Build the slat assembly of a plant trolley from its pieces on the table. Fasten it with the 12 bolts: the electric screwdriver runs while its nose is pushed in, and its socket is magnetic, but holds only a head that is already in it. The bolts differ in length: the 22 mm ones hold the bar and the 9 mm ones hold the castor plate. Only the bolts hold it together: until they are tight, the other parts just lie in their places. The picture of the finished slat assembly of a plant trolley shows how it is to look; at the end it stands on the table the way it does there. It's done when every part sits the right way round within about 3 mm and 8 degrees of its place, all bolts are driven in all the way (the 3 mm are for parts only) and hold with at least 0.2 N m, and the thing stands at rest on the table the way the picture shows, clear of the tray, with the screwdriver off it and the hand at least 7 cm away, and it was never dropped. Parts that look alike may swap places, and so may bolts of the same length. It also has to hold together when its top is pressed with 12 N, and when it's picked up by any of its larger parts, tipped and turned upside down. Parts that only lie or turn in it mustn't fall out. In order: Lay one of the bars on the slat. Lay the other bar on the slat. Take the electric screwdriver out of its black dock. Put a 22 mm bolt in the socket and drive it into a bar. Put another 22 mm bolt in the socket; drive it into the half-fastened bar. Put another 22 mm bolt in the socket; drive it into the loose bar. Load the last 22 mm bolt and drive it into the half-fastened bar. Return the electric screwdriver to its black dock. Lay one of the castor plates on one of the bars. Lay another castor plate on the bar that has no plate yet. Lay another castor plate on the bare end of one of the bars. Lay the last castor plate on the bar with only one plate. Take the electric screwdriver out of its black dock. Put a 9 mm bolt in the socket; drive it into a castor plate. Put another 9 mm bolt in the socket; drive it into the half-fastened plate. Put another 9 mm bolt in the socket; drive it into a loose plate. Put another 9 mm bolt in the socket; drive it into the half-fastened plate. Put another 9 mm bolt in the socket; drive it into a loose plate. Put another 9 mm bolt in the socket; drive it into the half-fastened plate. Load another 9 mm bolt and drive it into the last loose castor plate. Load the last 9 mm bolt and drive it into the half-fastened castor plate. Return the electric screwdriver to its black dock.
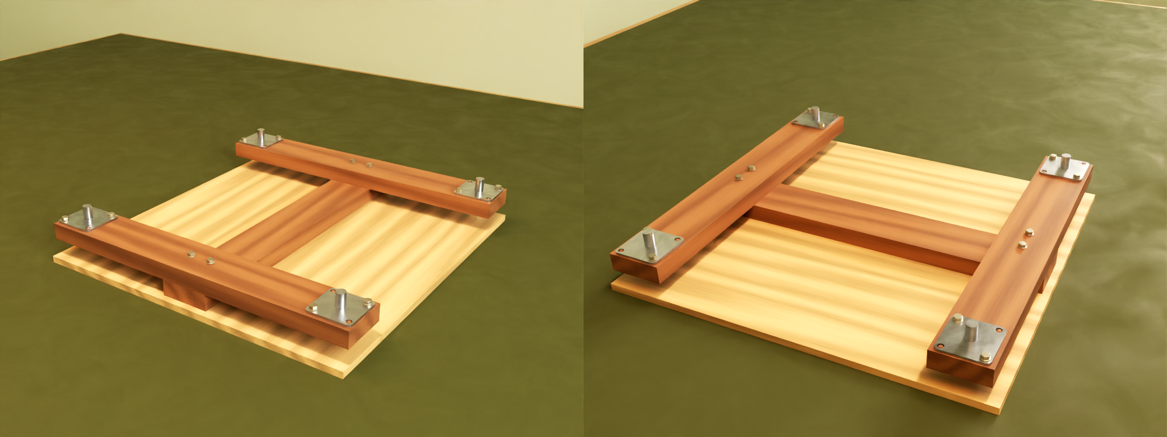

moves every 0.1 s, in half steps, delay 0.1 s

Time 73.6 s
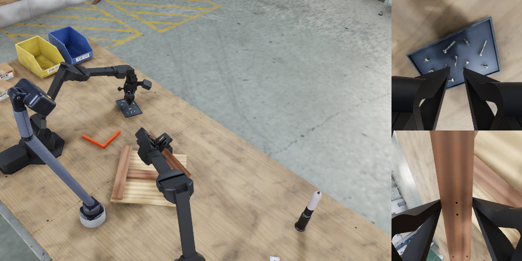C543 R497807525542583536428555457043 L443828637502600500489500599020

R438524482486560561500
R431518483485560559500
R427512487483558558500
R432508490483552552500
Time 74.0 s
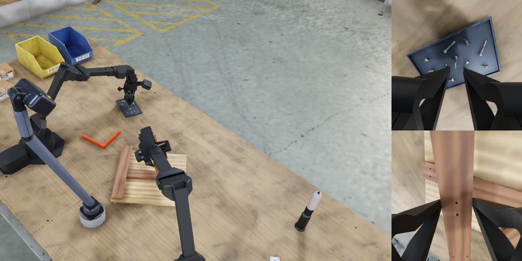C543 R488814520522596516405524483043 L443828637502600500489500599020

R441508493485544545500
R456514495488532534500
R472524499491522522500
R484524504
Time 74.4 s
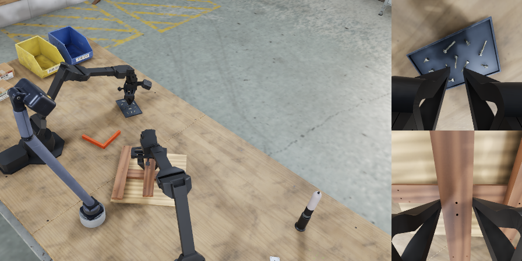C543 R478821517501600501400501505043 L443828637502600500489500599020

R493520507
R500510508
R501504507
hold
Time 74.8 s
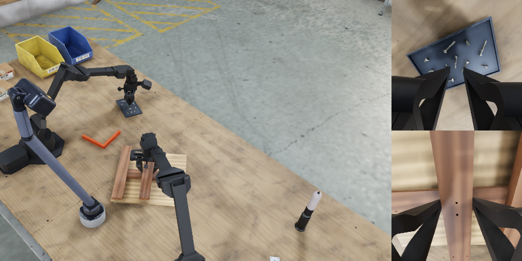C543 R477825517499600500400499507043 L443828637502600500489500599020

hold
hold
R503488506
hold
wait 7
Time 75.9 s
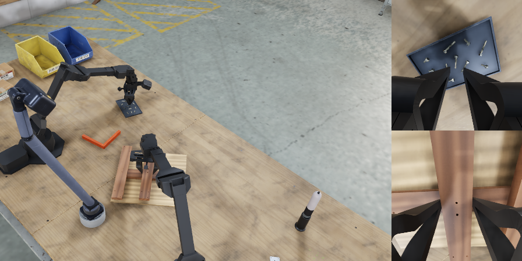C543 R477826517499600500400499507043 L443828637502600500489500599020

hold
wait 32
L507474504504500496488
L506480503
R503486506 L506490500503502497500
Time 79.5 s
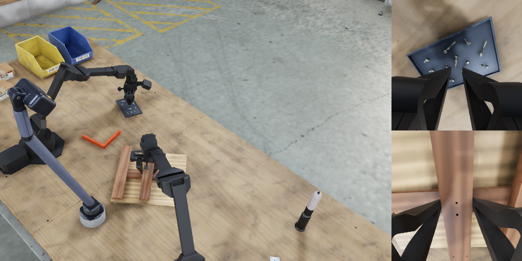C543 R477826517499600500400499507043 L443828637502600500489500599012

R503488506 L507496499501502499500
R503490506 L507502496
R503492506 L506510494
R503494506 L509514495
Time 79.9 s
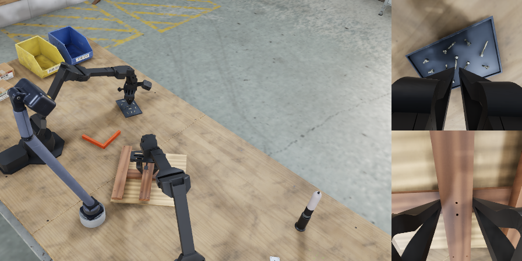C543 R477827517499600500400499507043 L443830637502600500490500599007

R503496506 L507516496500502497500
R501496507 L506514497
R501496507 L504510499
R501496507 L504506499501502499493
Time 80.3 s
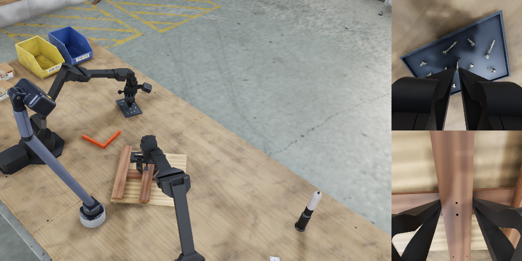C543 R477828517499600500400499507043 L443834636502600499490501599007

R500494506501502501500 L504502499
L504500499
R500494506
L504500499500502500500
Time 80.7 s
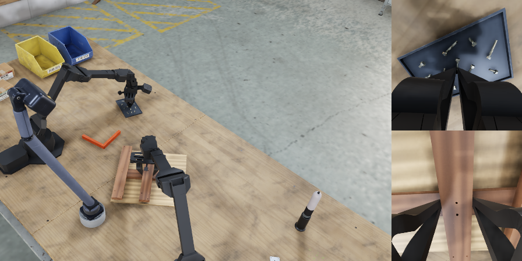C543 R477828517499600500400499507043 L443834636502600499490501600002

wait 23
R500494506501502501515
R500494506501502501513
hold
hold
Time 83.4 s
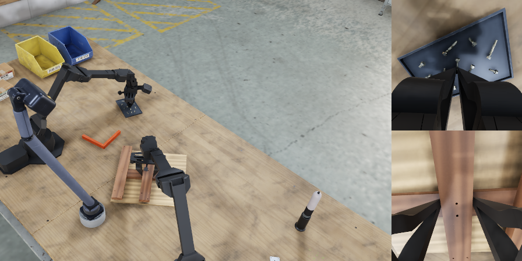C543 R477829517499600499400499507052 L443834636502600499490501600002

R498474510506502503500
R500456514510502504500
R500440517513502504500
R500430517
R500416517
R498404516
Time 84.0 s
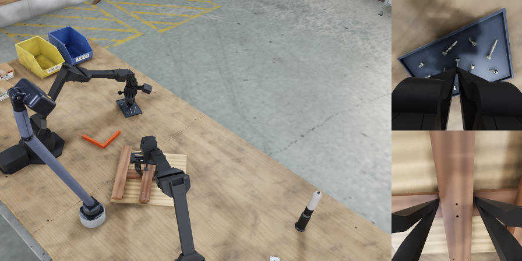C543 R477828517499600499400499508056 L443834636502600499490501600002

R500390514511502506506
R498380513
R500392514510502504500
R500424514507502504500
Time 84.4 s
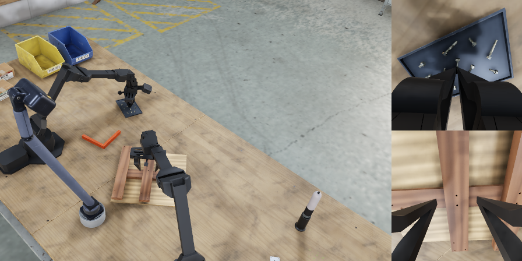C543 R477820517499600500400499508062 L443834636502600499490501600002

R501458513506502503500
R505488511504502501500
R504504510
R503510509
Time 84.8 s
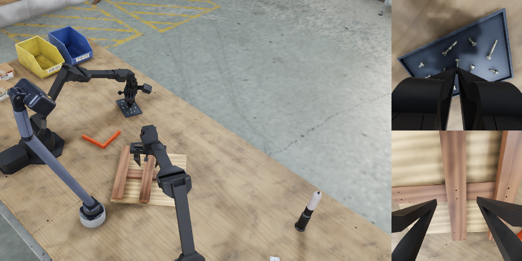C543 R477814518499600500400499508062 L443834636502600499490501600002

R503506506501502501500
R504500504
hold
hold
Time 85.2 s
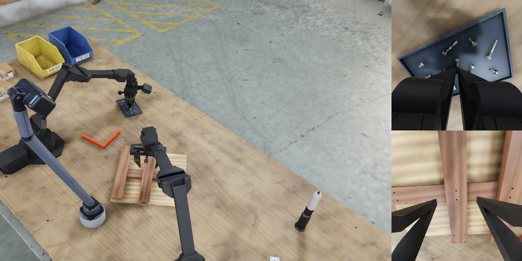C543 R477817518499600500400499508062 L443834636502600499490501600002

hold
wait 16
R501488504504500501500
R501488504504494501500
R501488504504484501500
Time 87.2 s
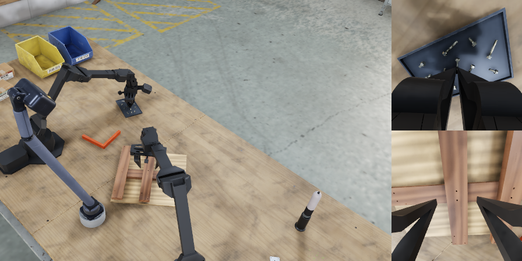C543 R477818518498600500400499508062 L443834636502600499490501600002

R501488504504466501500
R501488504504450501500
R503490503504432501500
R504490504504418501500
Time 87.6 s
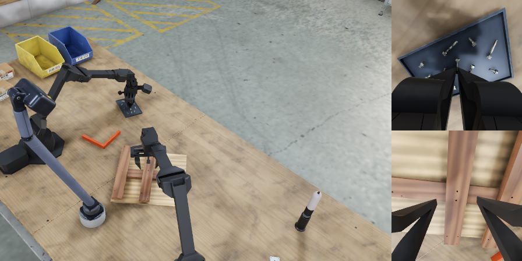C543 R477818518498600500401498487062 L443834636502600499490501600002

R504492504504408501500
R504492507506404500500
R503494506506402500500
R503496506506402500500
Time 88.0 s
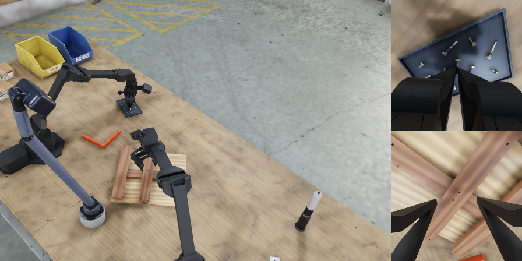C543 R477819518499600500426499432062 L443834636502600499490501600002

R501494504504400501500
R501494504503402500500
R500494503503402500500
R500494506506402500500
